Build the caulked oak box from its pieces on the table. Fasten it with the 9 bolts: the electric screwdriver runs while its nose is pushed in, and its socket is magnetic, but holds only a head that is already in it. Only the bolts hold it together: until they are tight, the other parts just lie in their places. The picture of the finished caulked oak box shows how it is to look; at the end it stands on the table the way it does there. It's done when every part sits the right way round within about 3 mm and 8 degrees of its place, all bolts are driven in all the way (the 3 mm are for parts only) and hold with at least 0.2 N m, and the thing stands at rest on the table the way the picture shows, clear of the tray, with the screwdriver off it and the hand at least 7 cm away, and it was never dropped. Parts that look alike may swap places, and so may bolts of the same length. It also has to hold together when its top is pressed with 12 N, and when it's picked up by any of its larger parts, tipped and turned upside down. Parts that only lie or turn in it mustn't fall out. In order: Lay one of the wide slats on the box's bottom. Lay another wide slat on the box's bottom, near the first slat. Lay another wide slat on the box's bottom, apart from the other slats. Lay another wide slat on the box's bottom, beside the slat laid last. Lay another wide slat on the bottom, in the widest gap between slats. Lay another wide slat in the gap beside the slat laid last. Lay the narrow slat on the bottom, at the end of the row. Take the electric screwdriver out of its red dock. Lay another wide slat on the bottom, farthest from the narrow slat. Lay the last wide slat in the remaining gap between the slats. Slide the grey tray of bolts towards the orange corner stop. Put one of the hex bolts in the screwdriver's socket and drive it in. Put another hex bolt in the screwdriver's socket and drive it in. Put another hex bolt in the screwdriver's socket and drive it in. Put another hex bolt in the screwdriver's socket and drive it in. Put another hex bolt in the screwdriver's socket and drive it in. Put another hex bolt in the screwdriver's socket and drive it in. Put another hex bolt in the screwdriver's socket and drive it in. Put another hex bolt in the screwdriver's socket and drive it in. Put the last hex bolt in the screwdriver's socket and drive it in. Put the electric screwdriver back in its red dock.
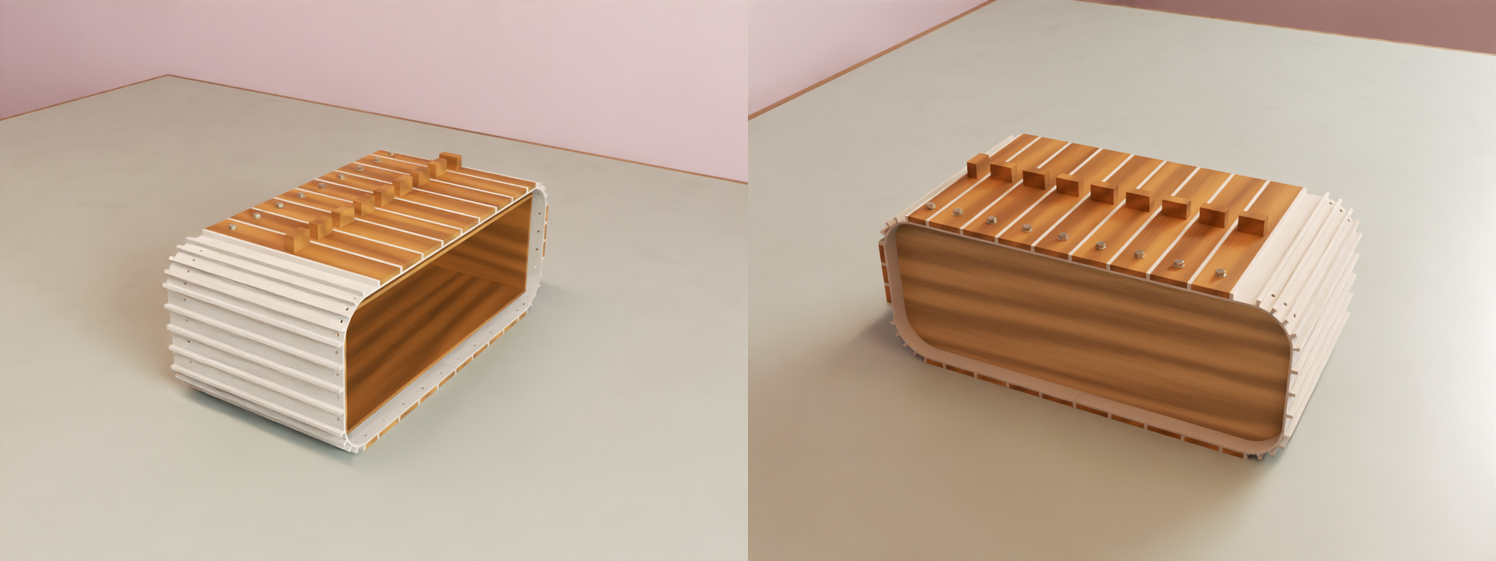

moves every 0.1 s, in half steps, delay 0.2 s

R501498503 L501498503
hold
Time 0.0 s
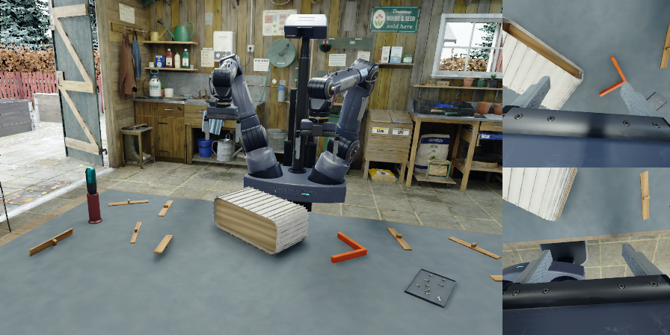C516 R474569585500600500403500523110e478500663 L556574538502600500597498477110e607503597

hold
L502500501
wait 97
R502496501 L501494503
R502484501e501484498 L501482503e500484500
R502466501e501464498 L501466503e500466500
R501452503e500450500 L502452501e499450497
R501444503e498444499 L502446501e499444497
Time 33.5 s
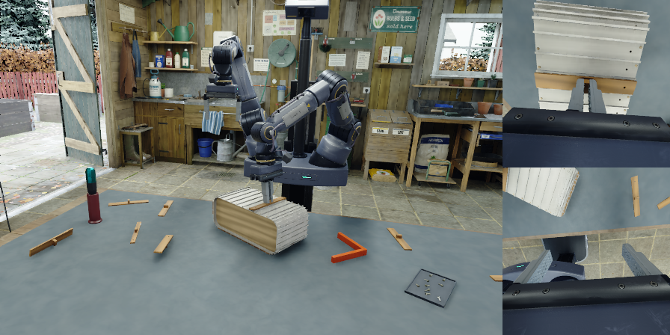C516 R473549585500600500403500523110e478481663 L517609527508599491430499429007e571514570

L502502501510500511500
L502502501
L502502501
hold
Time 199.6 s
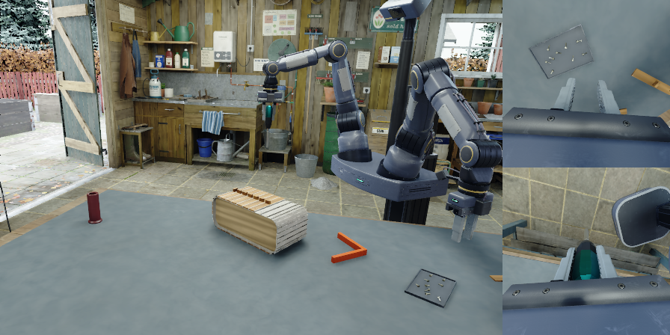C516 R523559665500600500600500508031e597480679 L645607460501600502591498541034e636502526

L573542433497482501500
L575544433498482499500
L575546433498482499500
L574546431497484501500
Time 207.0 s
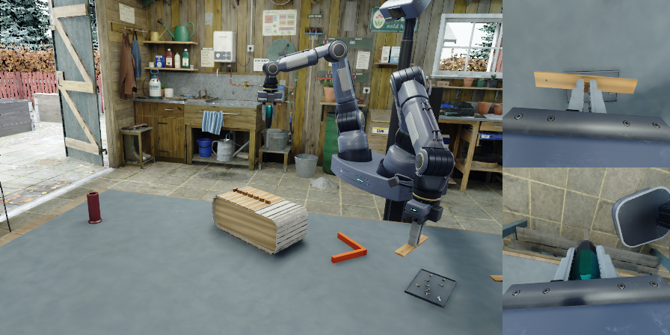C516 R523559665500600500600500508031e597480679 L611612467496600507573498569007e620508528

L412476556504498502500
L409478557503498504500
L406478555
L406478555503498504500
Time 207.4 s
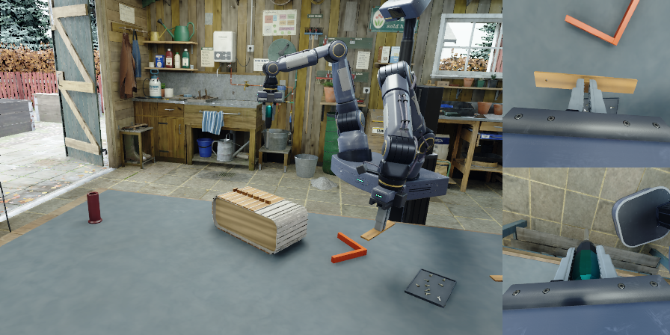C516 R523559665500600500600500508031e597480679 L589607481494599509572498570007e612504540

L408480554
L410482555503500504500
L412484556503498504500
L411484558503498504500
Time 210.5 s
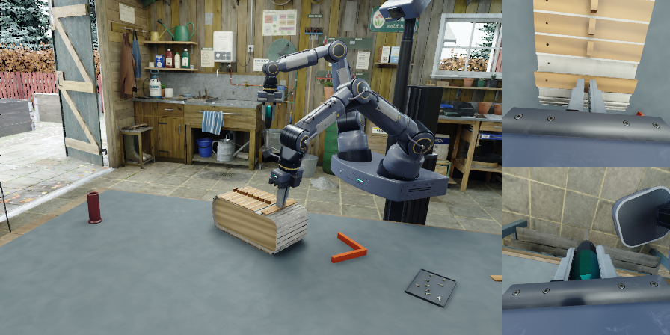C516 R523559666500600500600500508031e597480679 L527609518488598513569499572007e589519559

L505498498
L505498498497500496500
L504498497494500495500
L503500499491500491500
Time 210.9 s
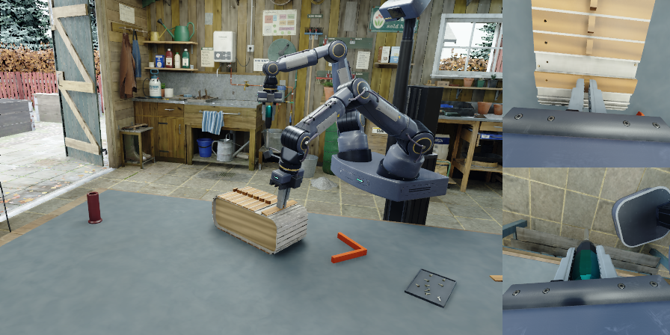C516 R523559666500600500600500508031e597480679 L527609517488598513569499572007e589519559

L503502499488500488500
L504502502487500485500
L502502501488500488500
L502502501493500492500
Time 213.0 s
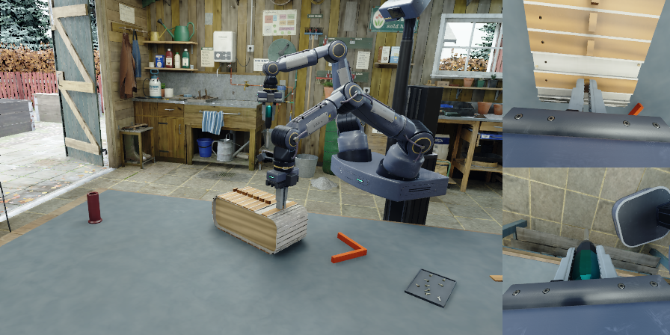C516 R523559666500600500600500508031e597480679 L527610517499600503569499572007e586523563

hold
L502500501500498500500
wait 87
L503500499500500500517
hold
hold
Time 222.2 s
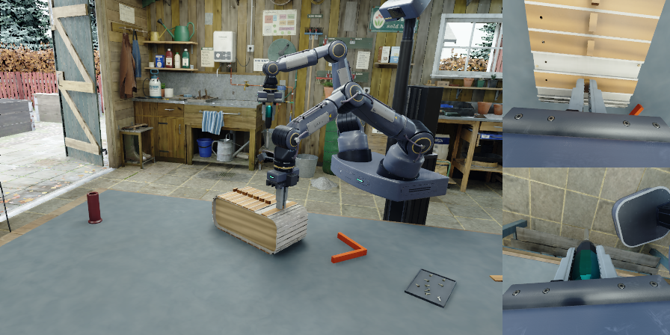C516 R523559666500600500600500508031e597480679 L527610517499600503569499573007e586523563

hold
L502496501
L502492501
L503482504
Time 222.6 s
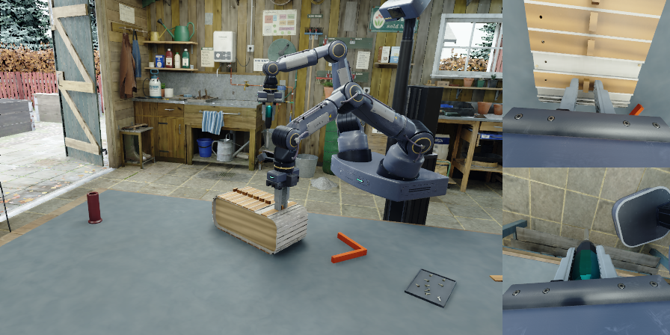C516 R523559666500600500600500508031e597480679 L527610517499600503569499573024e586523563

L501472503
L509462500
L535458492500502500500
L562460485500506500500
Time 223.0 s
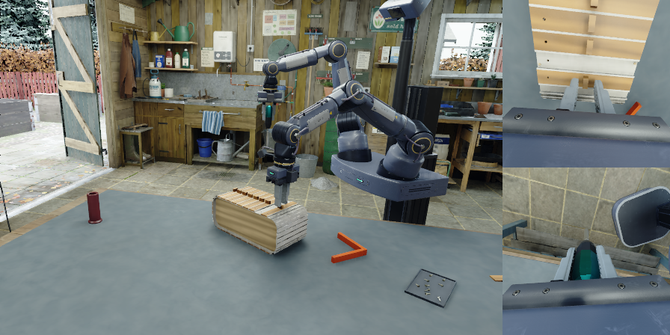C516 R523559666500600500600500508031e597480679 L527606518499600503569499573024e586522564

L588474477500508500500
L603492473500510500510
L606502472501510498500
L605506469501512498500e539462487
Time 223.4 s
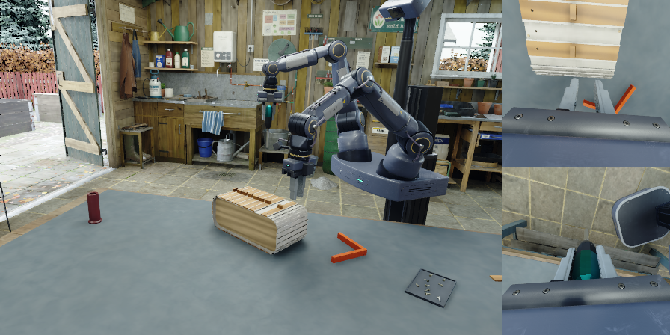C516 R523559666500600500600500508031e597480679 L542600514499600503572499569024e593511564

L607510468500514500500
L608514471498514499500
L607516475499514497500
L601516477501514498500
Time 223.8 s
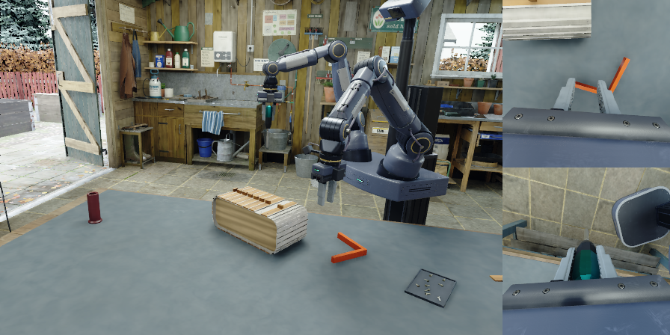C516 R523559666500600500600500508031e597480679 L564602508499600503578499562034e603501561

L606516472500514500500
L607518470498514499500
L603518473498516499500
L600516474500516500500
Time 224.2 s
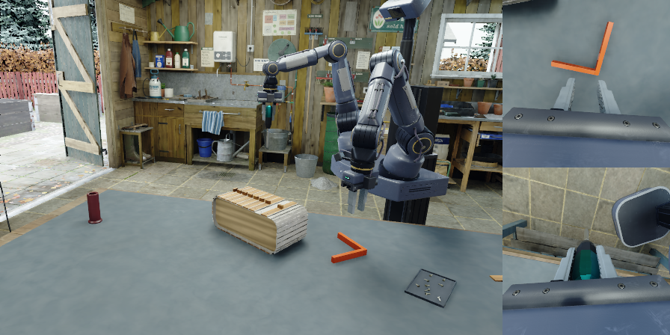C516 R523559666500600500600500508031e597480679 L587606502500600503585499553034e613495555

L601516472500516500500
L605518469498516499500
L605518469498516499500
L602516470499516497500
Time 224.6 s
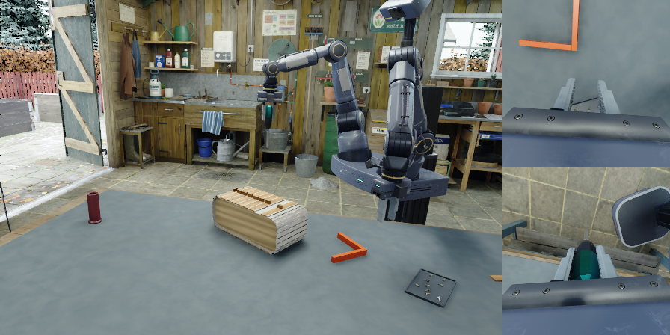C516 R523559666500600500600500508031e597480679 L608610496500600503591499543034e623493547

L606516472501518498500
L605518474500518500500
L604518476498516499500
L606518476498514499500
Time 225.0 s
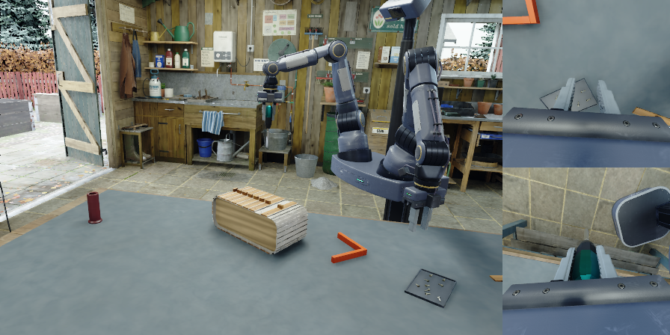C516 R523559665500600500600500508031e597480679 L630614489501600503595499531034e633493538

L603518477500514500500
L608518477500516500500
L606518476498514499500
L606518476498514499500
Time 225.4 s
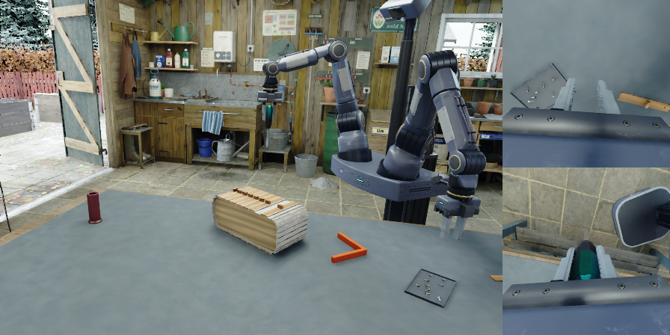C516 R523559665500600500600500508031e597480679 L652618484501600502598499520034e643496531

L605520474500514500500
L602524470500512500500
L603528469498512499500e539544459
L597528472497510501500
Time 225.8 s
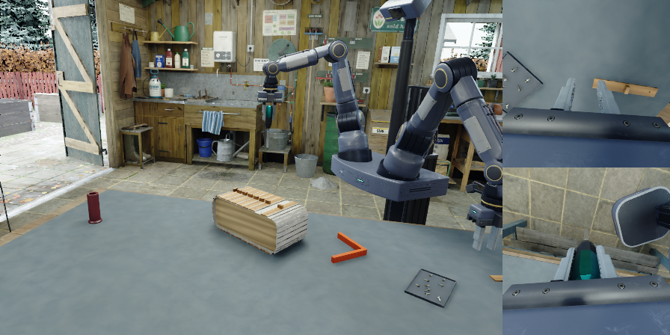C516 R523559665500600500600500508031e597480679 L674623478501600502600499509034e653501523

L583526477497508501500
L565522484498506499500
L539520492
L519516498
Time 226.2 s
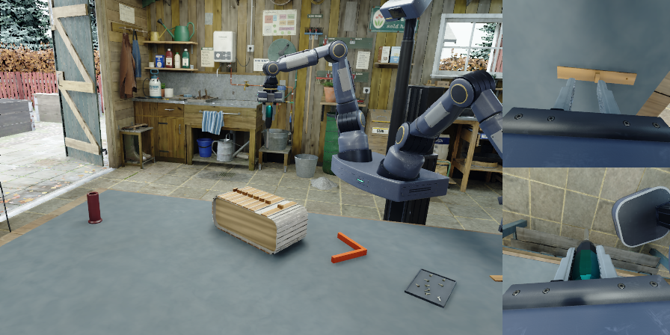C516 R523559665500600500600500508031e597480679 L693629472500600501600500503034e662510515

L506508501500500500500
hold
hold
hold
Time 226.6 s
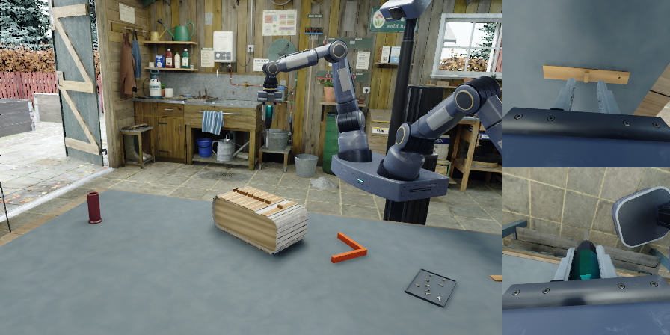C516 R523559665500600500600500508031e597480679 L697632472500600501600500502034e665514512

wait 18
L501500503
L503510504
L502520505
L503524504500498500500
L503524504
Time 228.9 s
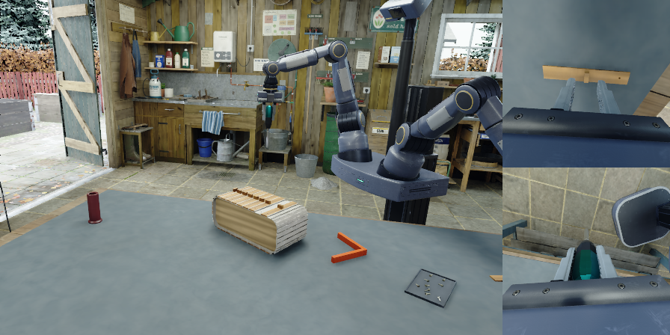C516 R523559665500600500600500508031e597480679 L697633472500600501600500502034e665515512

L501522503
L501518503
L501512503
L502506501
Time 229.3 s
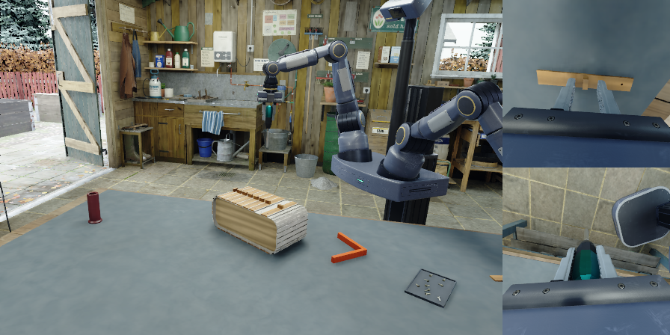C516 R523559665500600500600500508031e597480679 L697638472500600501600500503034e666519510

hold
hold
L501498503498500499466
hold
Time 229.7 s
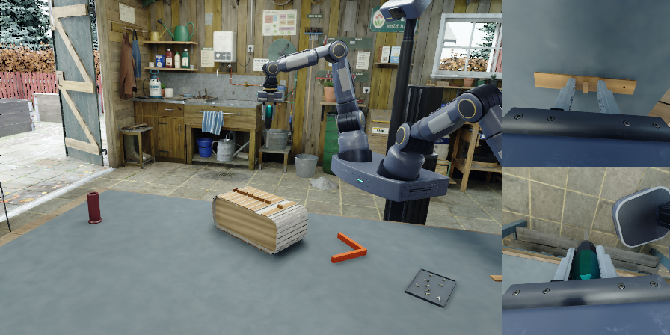C516 R523559665500600500600500508031e597480679 L697640472500600501600500503034e666520509

L499498502500500500500
hold
hold
hold
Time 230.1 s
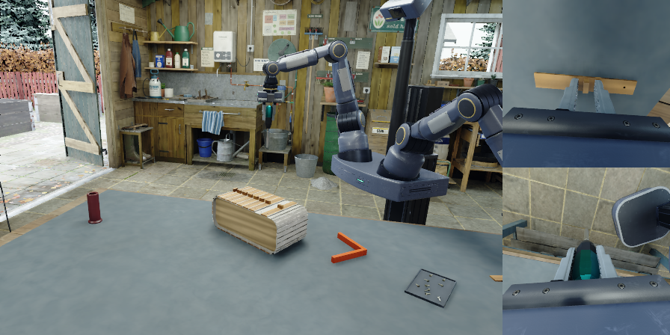C516 R523559665500600500600500508031e597480679 L697640472501600501600499503017e666520509

hold
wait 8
L498488504
L489476504
L466464511499508502500
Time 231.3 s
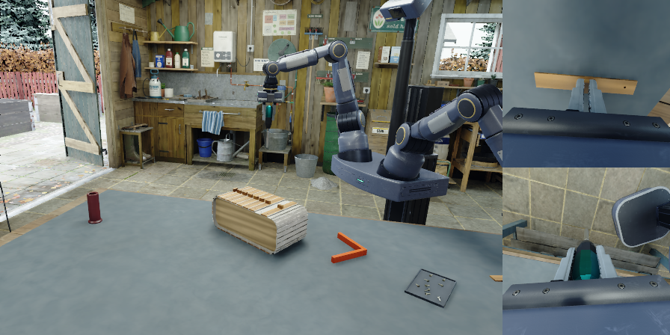C516 R523559665500600500600500508031e597480679 L697640472501600501600499503007e666520509

L442458519499518502500
L422456525498524499500
L407458529498528499500
L404462530497532501500
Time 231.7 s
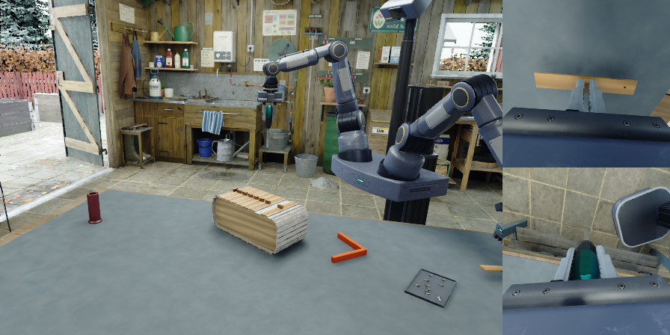C516 R523559665500600500600500508031e597480679 L688633474500600500600500494007e663513513

L402462530497534501500
L405466529499534502500
L402468530499538502500
L400470531497540501500
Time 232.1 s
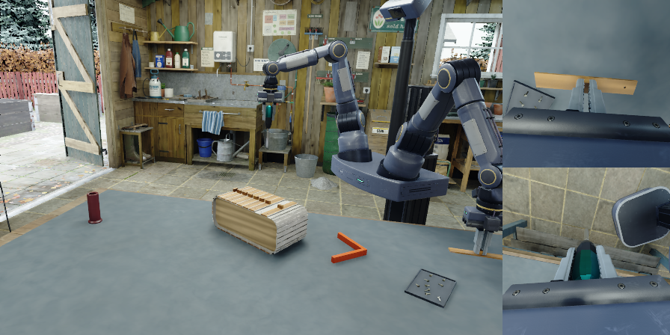C516 R523559665500600500600500508031e597480679 L667625480500600498596499471007e655502522

L401470529497540501500
L400472531498540504500
L403476532498542504500
L405476529498542504500
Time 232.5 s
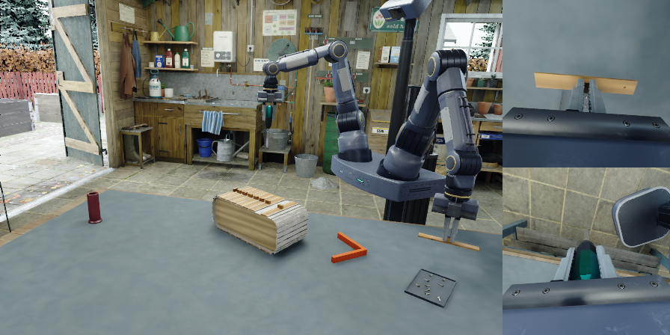C516 R523559665500600500600500508031e597480679 L645618486499600496583499444007e650494531

L401476527498544504500
L404478526496544503500
L403478528496546503500
L405478529499544502500e472496513
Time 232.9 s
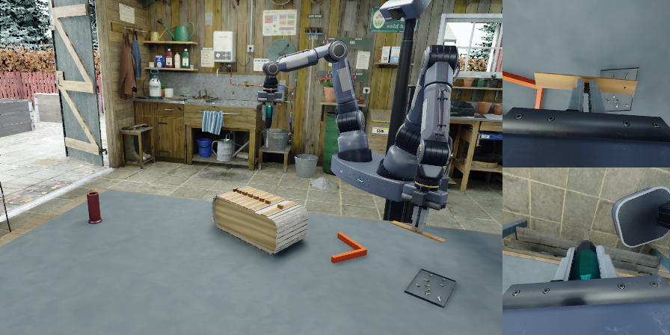C516 R523559665500600500600500508031e597480679 L624614493495600496561500421007e646491536

L405478529500544504500
L402480530500544504500
L404480530498544504500
L403478532498544504500
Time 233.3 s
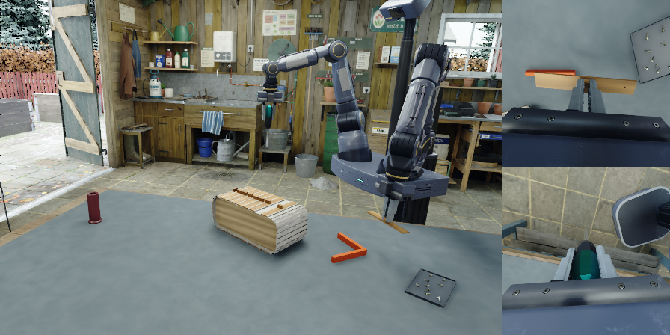C516 R523559665500600500600500508031e597480679 L604609499492600497531500405007e641490539

L403478532500544504500
L404480530500542504500
L402482531500542504500
L404482530501542503500
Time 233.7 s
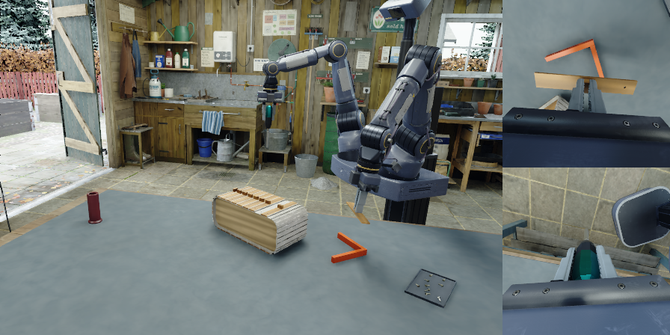C516 R523559666500600500600500508031e597480679 L580604506489599500495499400007e633492540

L404482530501540503500
L404484530500538504500
L404486530500536504500
L402486531503536504500
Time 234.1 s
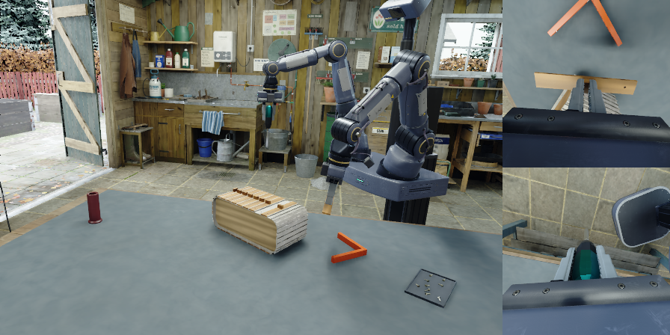C516 R523559666500600500600500508031e597480679 L561601511488599504468500405007e626496539

L401490533503534504500
L404496530501532503500
L404500530501530503500
L417508527501524503500
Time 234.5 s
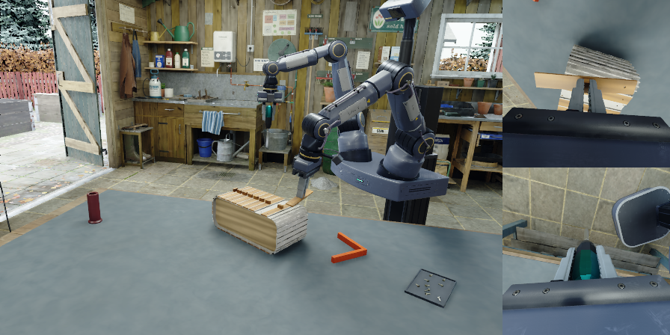C516 R523559666500600500600500508031e597480679 L540599518487599509444500417007e614504539

L433516522501518503500
L458518514499510502500
L481518507499504502500
hold
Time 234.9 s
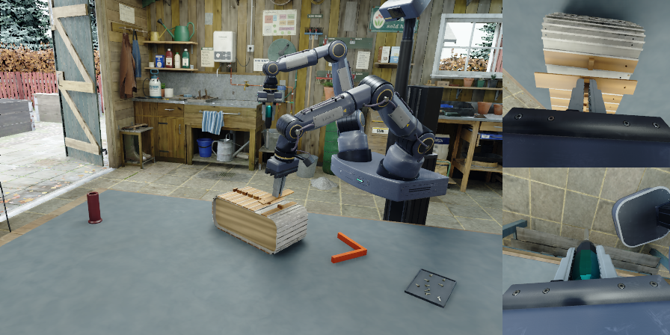C516 R523559666500600500600500508031e597480679 L523602523488599512431501427007e601516540

L502502501
hold
hold
hold
hold
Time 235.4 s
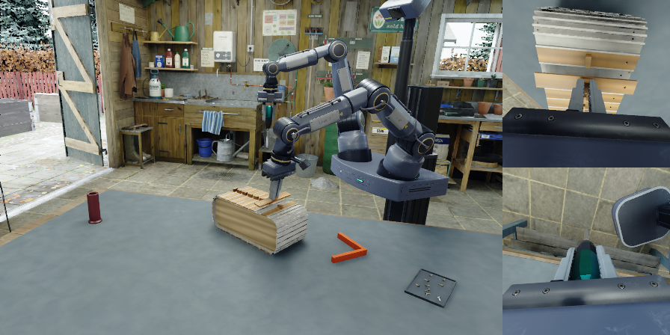C516 R523559666500600500600500508031e597480679 L521604524488599512431500428007e599519540

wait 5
L502504501
L504514500
L504520500
L502518501
L502514501
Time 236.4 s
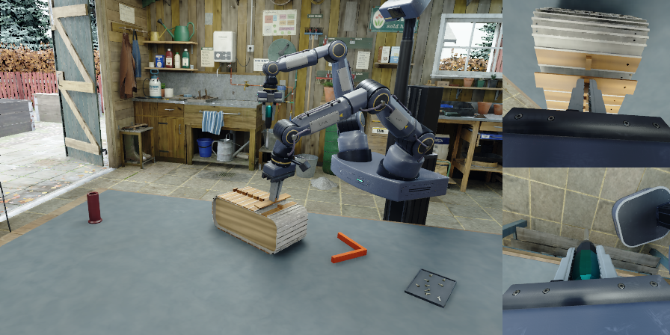C516 R523559666500600500600500508031e597480679 L522606524488599512431500428007e599520540

L504510500
L504506500
L504500500
L505500498
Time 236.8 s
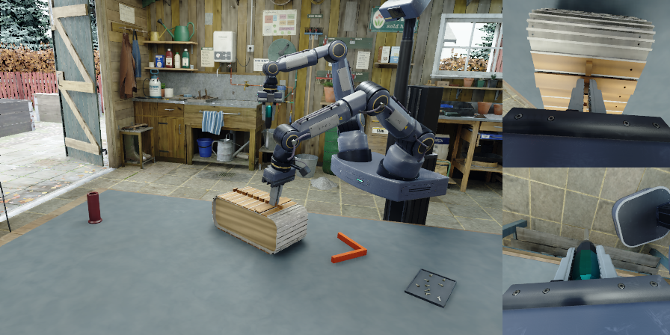C516 R523559666500600500600500508031e597480679 L522609524488599512431500428007e598521539

L505498498
L505498498498500499500
L504498500494500495500
L503500499489500490500
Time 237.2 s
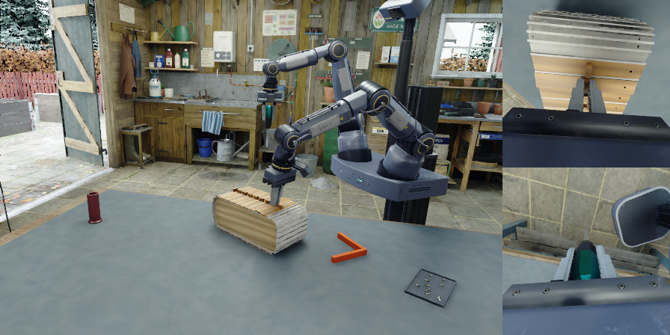C516 R523559666500600500600500508031e597480679 L522609523488599511431500428007e598521539

L502500501488500488500
L502500501488500488500
L502502501488500488500
L502502501493500492500
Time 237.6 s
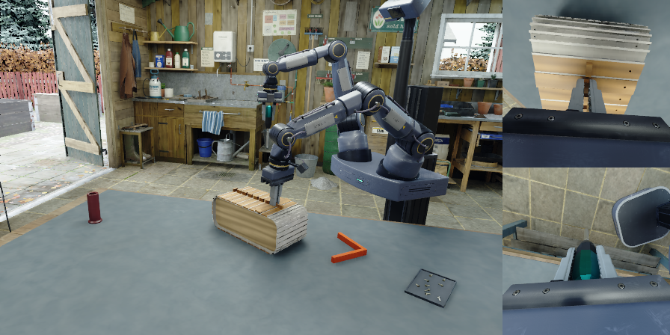C516 R523559666500600500600500508031e597480679 L522609523495600504431499428007e596521542

L502504501497500496500
hold
L501502503
hold
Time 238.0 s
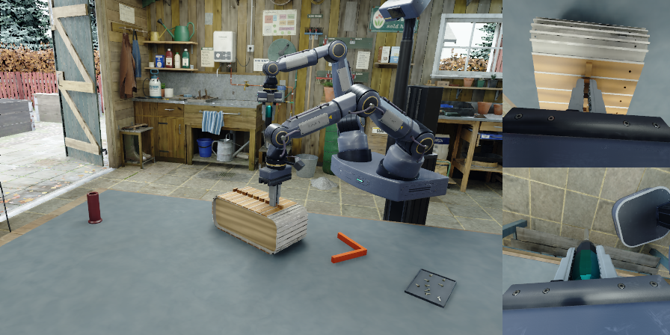C516 R523559666500600500600500508031e597480679 L522610523500600499431499428007e593524546

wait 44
L502500501500500500517
hold
hold
hold
hold
L502500501
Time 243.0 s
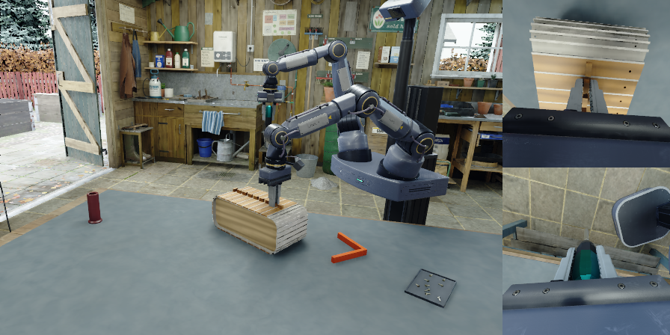C516 R523559666500600500600500508031e597480679 L522610523500600499431499428018e592524546

L502498501
L502492501
L502482501
L502468501
L509460495500498500500
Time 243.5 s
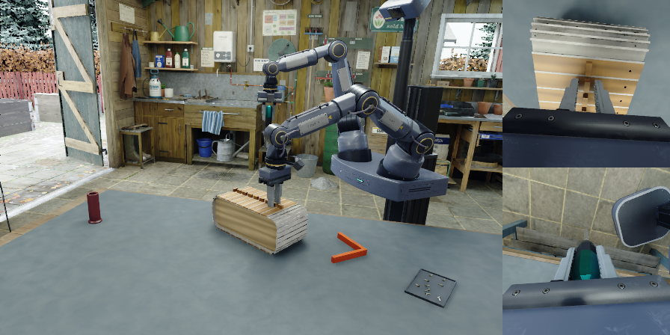C516 R523559666500600500600500508031e597480679 L522609523500600499431500428024e592524546

L527456484500494500500
L551462471500486500500
L574476459500478500500e546450486
L587492450500470500540
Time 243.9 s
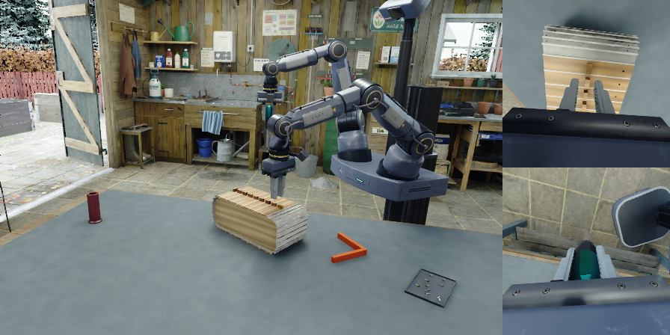C516 R523559666500600500600500508031e597480679 L525601521500600499433499426024e595519546

L589504447502466501540
L588512444500464500540
L590516445500462500540
L590516449500460500540
